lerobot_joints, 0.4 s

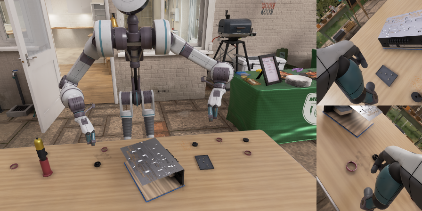R joints -18 40 2 129 37 -58 -3, 391 -300 54, 0 0 -100, 91 42 0, 28, tips 24 24 133, 25 92 135, 8 54 93. L joints 3 60 4 122 62 -66 1, 522 396 235, 0 0 -100, -90 43 0, 28, tips 24 -24 133, 25 -92 135, 9 -55 93. Torso joints 557. Base. Camera 1485 -24 782, -90 12 -42, 13 99 -1
{"right_j1.pos": -17.6, "right_j2.pos": 39.7, "right_j3.pos": 1.8, "right_j4.pos": 128.6, "right_j5.pos": 37.4, "right_j6.pos": -58.0, "right_j7.pos": -2.9, "right_grip.pos": 24, "right_thumb_x.pos": 24.0, "right_thumb_y.pos": 24.2, "right_thumb_z.pos": 132.8, "right_index_x.pos": 24.8, "right_index_y.pos": 92.0, "right_index_z.pos": 134.7, "right_middle_x.pos": 8.4, "right_middle_y.pos": 54.1, "right_middle_z.pos": 92.7, "left_j1.pos": 3.3, "left_j2.pos": 60.1, "left_j3.pos": 4.4, "left_j4.pos": 122.3, "left_j5.pos": 62.4, "left_j6.pos": -66.3, "left_j7.pos": 1.2, "left_grip.pos": 24, "left_thumb_x.pos": 24.1, "left_thumb_y.pos": -24.4, "left_thumb_z.pos": 133.2, "left_index_x.pos": 24.5, "left_index_y.pos": -91.8, "left_index_z.pos": 134.8, "left_middle_x.pos": 8.7, "left_middle_y.pos": -54.6, "left_middle_z.pos": 92.6, "t1.pos": 557.2, "forward.pos": 0.0, "left.pos": 0.0, "turn_left.pos": 0.0}

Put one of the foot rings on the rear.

{"right_j1.pos": -18.2, "right_j2.pos": 39.0, "right_j3.pos": 1.1, "right_j4.pos": 128.5, "right_j5.pos": 36.2, "right_j6.pos": -57.4, "right_j7.pos": -3.0, "right_grip.pos": 24, "right_thumb_x.pos": 23.9, "right_thumb_y.pos": 24.0, "right_thumb_z.pos": 132.8, "right_index_x.pos": 24.8, "right_index_y.pos": 92.0, "right_index_z.pos": 134.6, "right_middle_x.pos": 8.4, "right_middle_y.pos": 54.1, "right_middle_z.pos": 92.6, "left_j1.pos": 3.3, "left_j2.pos": 60.1, "left_j3.pos": 4.3, "left_j4.pos": 122.3, "left_j5.pos": 62.3, "left_j6.pos": -66.3, "left_j7.pos": 1.2, "left_grip.pos": 24, "left_thumb_x.pos": 23.8, "left_thumb_y.pos": -23.7, "left_thumb_z.pos": 132.7, "left_index_x.pos": 24.2, "left_index_y.pos": -91.9, "left_index_z.pos": 134.8, "left_middle_x.pos": 8.8, "left_middle_y.pos": -54.6, "left_middle_z.pos": 92.7, "t1.pos": 557.3, "forward.pos": 0.1, "left.pos": -0.1, "turn_left.pos": 0.0}
